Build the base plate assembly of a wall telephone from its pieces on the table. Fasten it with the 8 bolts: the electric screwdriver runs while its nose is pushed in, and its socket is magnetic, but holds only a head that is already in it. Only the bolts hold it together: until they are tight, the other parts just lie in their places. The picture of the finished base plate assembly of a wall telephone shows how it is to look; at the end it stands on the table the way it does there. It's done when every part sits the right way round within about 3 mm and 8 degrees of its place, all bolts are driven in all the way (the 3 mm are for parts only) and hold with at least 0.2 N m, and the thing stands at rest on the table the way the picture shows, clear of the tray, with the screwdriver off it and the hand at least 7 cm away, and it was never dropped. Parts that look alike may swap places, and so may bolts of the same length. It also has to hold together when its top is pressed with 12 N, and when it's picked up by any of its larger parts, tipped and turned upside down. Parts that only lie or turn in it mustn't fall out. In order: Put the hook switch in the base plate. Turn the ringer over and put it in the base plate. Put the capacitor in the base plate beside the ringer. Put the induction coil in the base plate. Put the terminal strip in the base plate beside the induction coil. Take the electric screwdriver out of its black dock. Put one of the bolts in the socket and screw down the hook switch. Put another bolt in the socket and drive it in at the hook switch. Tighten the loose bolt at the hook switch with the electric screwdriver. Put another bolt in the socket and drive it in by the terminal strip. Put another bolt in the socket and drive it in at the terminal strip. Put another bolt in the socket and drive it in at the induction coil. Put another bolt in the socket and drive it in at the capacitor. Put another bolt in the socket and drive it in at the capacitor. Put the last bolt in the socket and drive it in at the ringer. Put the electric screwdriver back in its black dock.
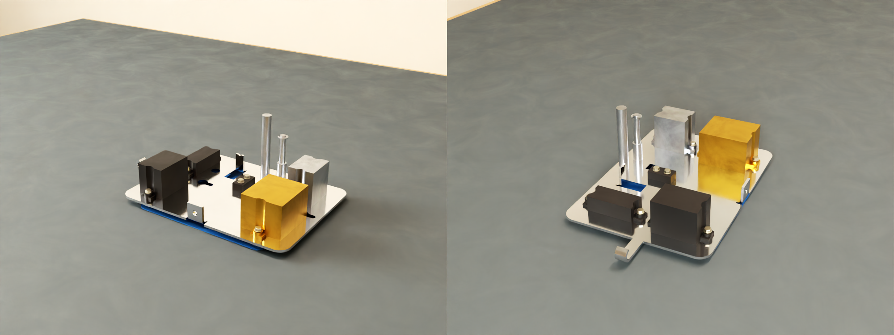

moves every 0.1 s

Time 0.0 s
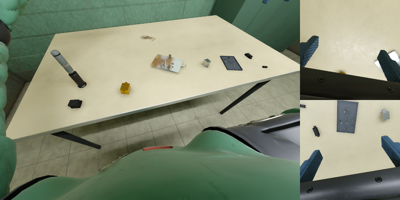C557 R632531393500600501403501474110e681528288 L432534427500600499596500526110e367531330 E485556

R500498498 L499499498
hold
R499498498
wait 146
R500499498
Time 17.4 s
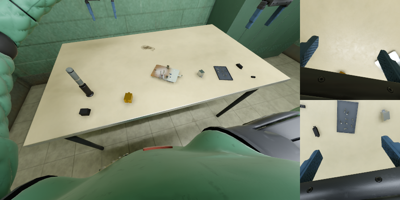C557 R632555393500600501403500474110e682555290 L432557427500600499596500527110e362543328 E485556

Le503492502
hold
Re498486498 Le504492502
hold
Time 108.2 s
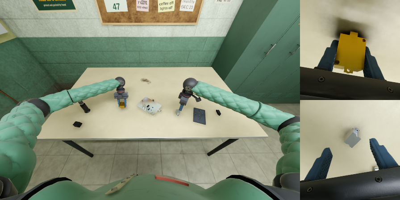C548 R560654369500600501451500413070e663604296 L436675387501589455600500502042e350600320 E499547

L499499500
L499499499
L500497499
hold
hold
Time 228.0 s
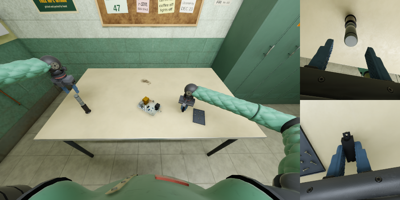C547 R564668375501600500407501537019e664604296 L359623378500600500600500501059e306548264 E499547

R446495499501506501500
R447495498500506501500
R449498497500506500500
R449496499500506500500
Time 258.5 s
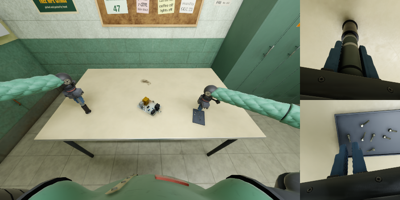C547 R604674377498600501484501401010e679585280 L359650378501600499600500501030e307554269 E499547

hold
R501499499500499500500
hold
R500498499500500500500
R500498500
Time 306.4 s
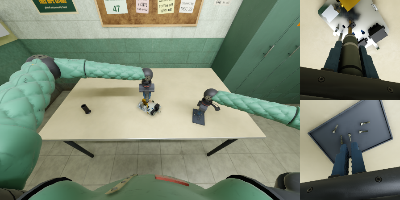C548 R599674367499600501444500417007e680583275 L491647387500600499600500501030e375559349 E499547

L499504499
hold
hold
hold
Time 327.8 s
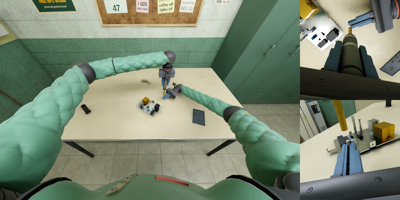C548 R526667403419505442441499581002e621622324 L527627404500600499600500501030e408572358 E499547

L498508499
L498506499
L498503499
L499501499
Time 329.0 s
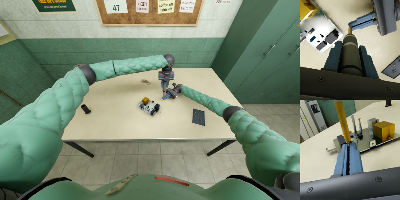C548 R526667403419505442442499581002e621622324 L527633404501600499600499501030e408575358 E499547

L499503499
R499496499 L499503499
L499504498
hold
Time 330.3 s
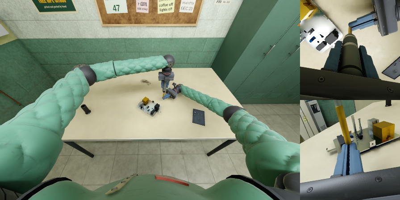C548 R526667403419506442442499581002e621622324 L527634404500600499600500501030e408575357 E499547

L500498498
hold
L500498499
hold
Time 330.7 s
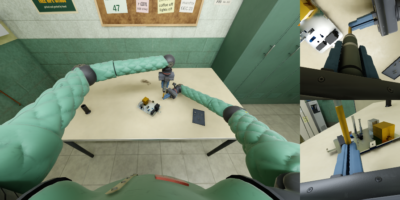C548 R527667403419505442441499581002e621622324 L527633404500600499600500501030e409575358 E499547

hold
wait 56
R499498498500500500509
hold
hold
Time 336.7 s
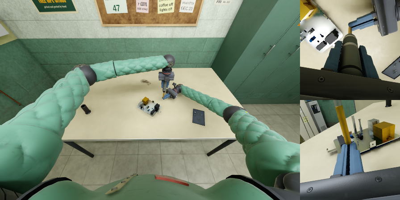C548 R526667403419505442441499581011e621622324 L527633404500600499600500501030e409575358 E499547

hold
hold
R500499500 L499496499
R502499502 L499494499
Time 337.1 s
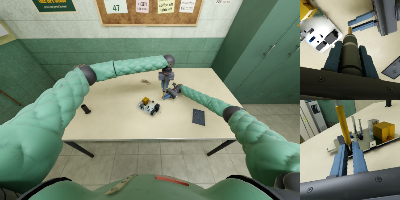C548 R527667403419505442441499581011e621622324 L527633404500600499600500501030e409575357 E499547

R507497505 L498491498
R512495508 L497488497
R514491507502500500500 L493488496
R513487503505499500500 L486490493
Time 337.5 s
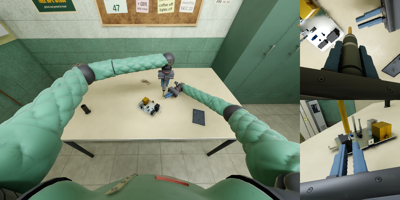C548 R531666406419505442441499581011e621620325 L526630403500600499600500501030e407574357 E499547

R513487497512499502500 L476496489
R514491489520498504497 L468503484e473505492
R518497483527496506509 L462509482
R520501480532494507500e520496488 L458511481
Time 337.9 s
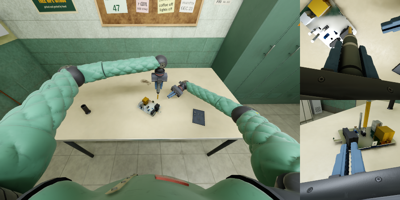C548 R539663402421519442439469573009e630618321 L512632397501600500600499501030e394574354 E499547

R520504480534492507500 L459512481
R522505480535490507497 L461511482
R522506480535488507500 L466510484e473506487
R521505481533487507500 L473510487
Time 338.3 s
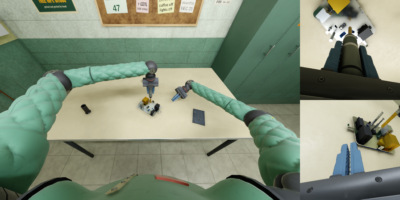C548 R548665394426540446436433538004e642615312 L497637390501600500600499501030e379577347 E499547

R521504481533485506504e518494486 L482508491
R522502481532484506500 L491505495
R522503481532482505500 L496501498
R522504480531481504500
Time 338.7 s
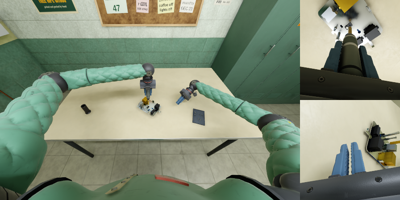C548 R556667387433556451438422495006e652612303 L493640389500600499600500501030e374578345 E499547

R521503480530479504500e517491485
R521503480529478503500
R521502480528477502500
R521502480527475502500 L499498499
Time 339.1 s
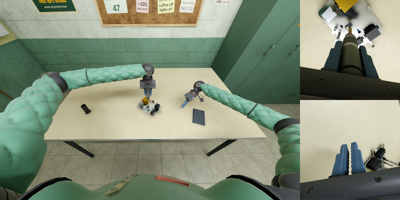C548 R566669378446575461455435439006e661607294 L493640389500600499600500501030e374578345 E499547

R521501481525474501500
R522502481524473500500
R524502481524472499500
R523501482522471498500
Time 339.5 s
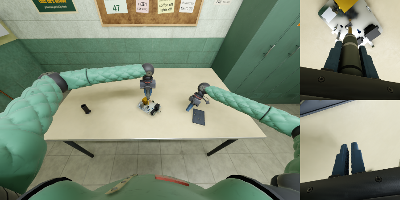C548 R576670370460587472487464408006e669602285 L493640389500600499600500501030e374578345 E499547

R523501482520470497500e512486487
R522503482519470497500
R522503483518469496500
R522503482517468494500
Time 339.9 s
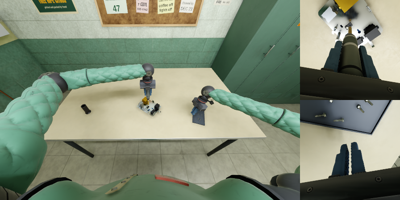C548 R586672363475595482529490405006e676595277 L493640389500600499600500501030e374578345 E499547

R523502482516467493500
R523501482514467493500
R522500483512468492500
R520500483511471491500
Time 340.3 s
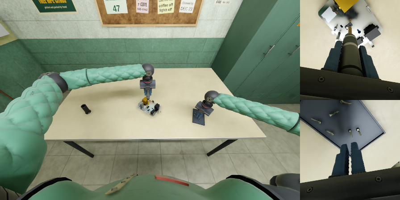C548 R596673356492599494569501428006e681588269 L493640389500600499600500501030e374578346 E499547

R515500487508478493500
R511499492505485495500
R505499496502492497500
hold
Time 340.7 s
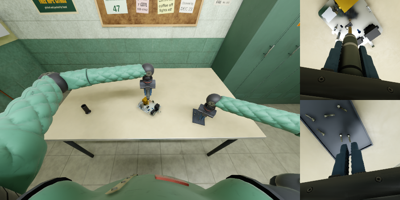C548 R600674354499600500582501442006e683584265 L493640389500600499600500501030e374579346 E499547

hold
R499498499500500500500
hold
hold
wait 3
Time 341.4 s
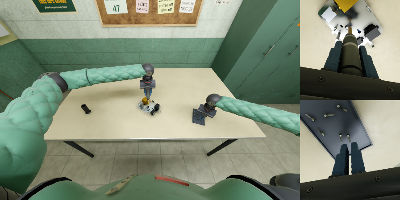C548 R600674354499600499582501442006e683584265 L493640389500600499600500501030e374579346 E499547

hold
hold
hold
hold
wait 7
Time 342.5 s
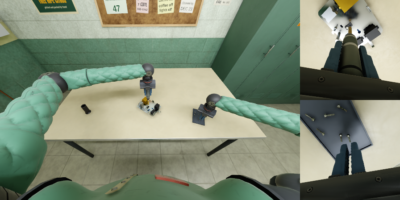C548 R600674353499600499582501442006e683584265 L493640389500600499600500501030e374579346 E499547

hold
hold
hold
hold
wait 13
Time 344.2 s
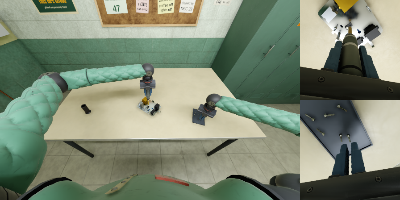C548 R600674353499600499582501442006e683584265 L493640389500600499600500501030e374579346 E499547

hold
hold
hold
hold
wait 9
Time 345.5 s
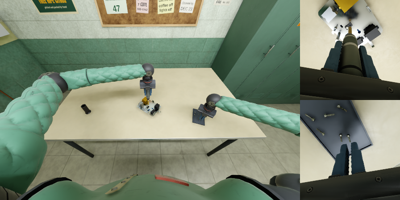C548 R600674353499600499582501442006e683584265 L493640389500600499600500501030e374579346 E499547

hold
hold
L499499499
L498500499
L498502499
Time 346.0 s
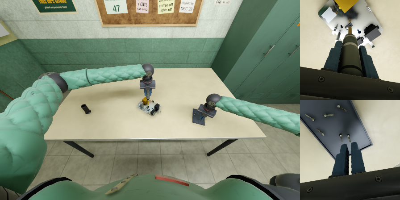C548 R600674353498600499582501442006e683584265 L493641389500600499600500501030e374579345 E499547

L499502499
L499503499
L499503499
L499503499
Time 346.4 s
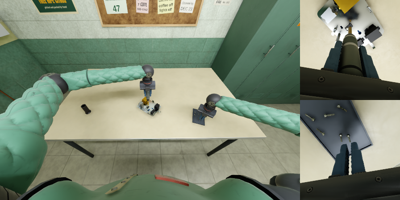C548 R600674353498600499582501442006e683584265 L493643389500600499600500501030e374580345 E499547

L499502500
L499501500
L498501500
L499501499
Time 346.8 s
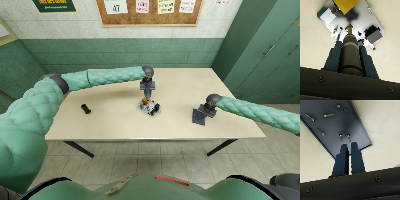C548 R600674353499600499582501442006e683584265 L492644390500600499600500501030e374581345 E499547

L499500498
hold
L499498498
L499499499
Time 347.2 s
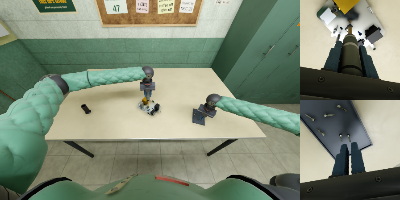C548 R600674353499600499582501442006e683584265 L492645389500600499600500501030e374581345 E499547

hold
L499499499
L499500499
hold
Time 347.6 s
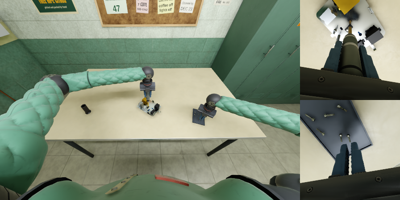C548 R600674353499600499582501442006e683584265 L492645389500600499600500501030e374581345 E499547

L499499499
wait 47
L498497499
L498496499
hold
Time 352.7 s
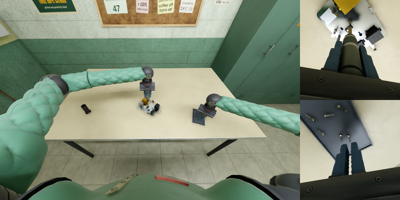C548 R600674354498600499582501442006e683584265 L492645389500600499600500501030e374581345 E499547

hold
L499498499
L499499499
L499501499
hold
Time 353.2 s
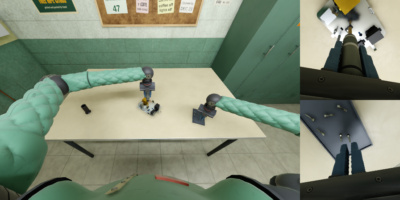C548 R600674354499600499582501442006e683584265 L492645390500600499600500501030e374582345 E499547

L500500499
hold
hold
hold
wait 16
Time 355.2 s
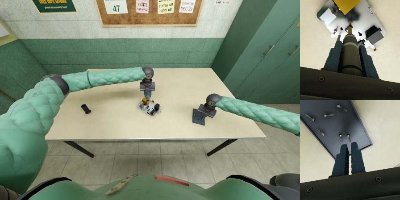C548 R600674354499600499582501442006e683584265 L492645390500600499600500501030e374582345 E499547

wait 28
L499498499
L499497498
L499496498
hold
L499497498
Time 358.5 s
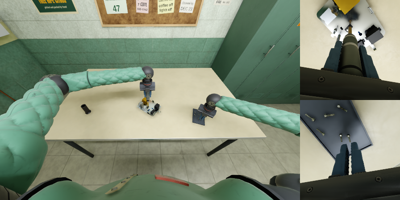C548 R600674353499600499582501442006e683584265 L492645389500600499600500501030e374581345 E499547

L499499498
L499500499
L500500499
L500500499
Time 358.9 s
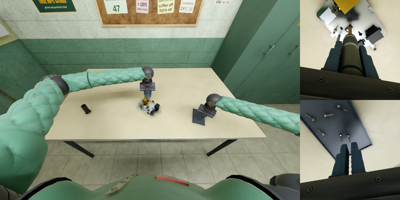C548 R600674354499600499582501442006e683584265 L492645389500600499600500501030e374582345 E499547

hold
hold
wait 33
L499501499
L499502499
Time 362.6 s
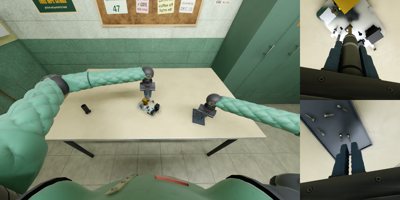C548 R600674354499600499582501442006e683584265 L492646389500600499600500501030e374582345 E499547

L499503499
hold
L499503499
hold
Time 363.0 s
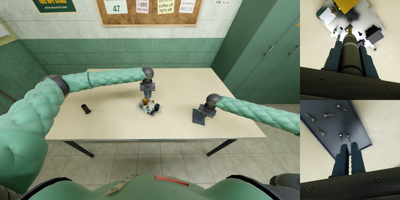C548 R600674354499600499582501442006e683584266 L492646390500600499600500501030e374582345 E499547

hold
L499503499
hold
hold
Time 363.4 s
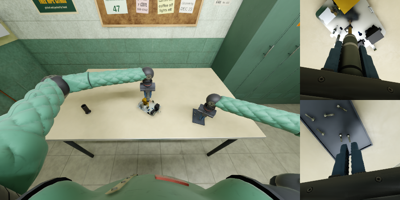C548 R600674354499600499582501442006e683585266 L493646390500600499600500501030e374582345 E499547

L499503499
hold
hold
hold
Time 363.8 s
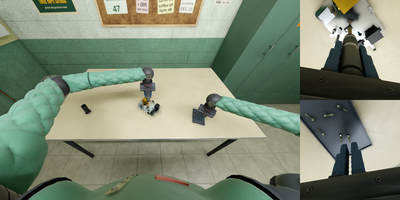C547 R600674354498600499582501442006e683585266 L493646390501600499600499501030e374583345 E499547

L498504499
hold
hold
hold
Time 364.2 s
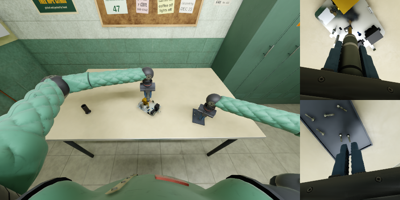C547 R600674354499600499582501442006e683585266 L493647390501600499600499501030e374583345 E499547

hold
hold
hold
L499503498
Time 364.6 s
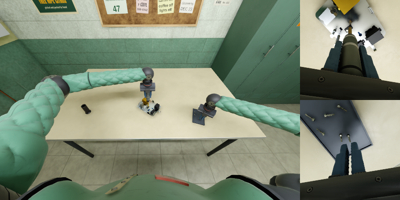C548 R600674354499600499582501442006e683585266 L493647390500600499600500501030e374583345 E499547

hold
hold
hold
hold
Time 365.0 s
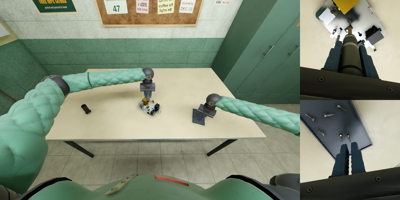C548 R600674354499600499582501442006e683585266 L493647390500600500600500501030e374583345 E499547

L499504499
hold
hold
L499503498
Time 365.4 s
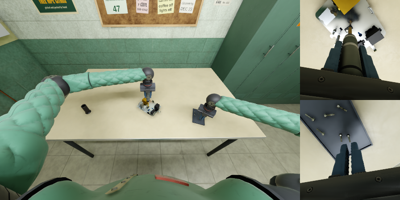C547 R600674354499600499582501442006e683585266 L493647390500600499600500501030e375583345 E499547

hold
hold
L498504499
hold
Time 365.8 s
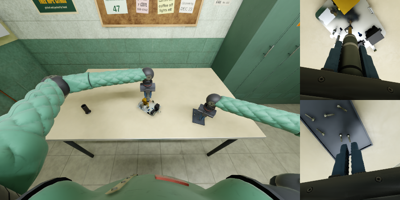C548 R600674354498600499582501442006e683585266 L493647390500600499600500501030e374583345 E499547

L499503498
L499503498
hold
L499504499
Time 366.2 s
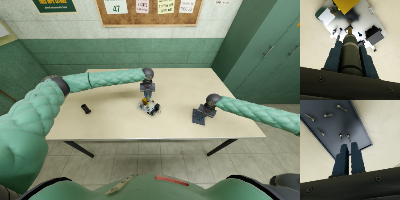C548 R600674354498600499582501442006e683585266 L493647390500600500600500501030e374583345 E499547

hold
hold
hold
hold
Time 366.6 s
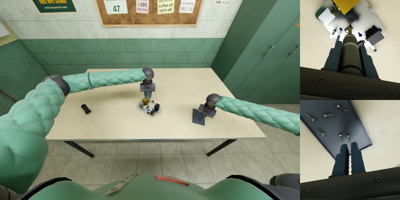C547 R600674354499600499582501442006e683585266 L493648390500600499600500501030e375583345 E499547

hold
L499504498
hold
hold
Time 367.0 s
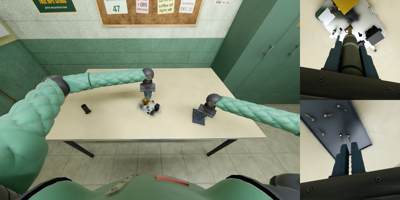C547 R600674354499600499582501442006e683585266 L493648390500600500600500501030e375583345 E499547

hold
hold
hold
hold
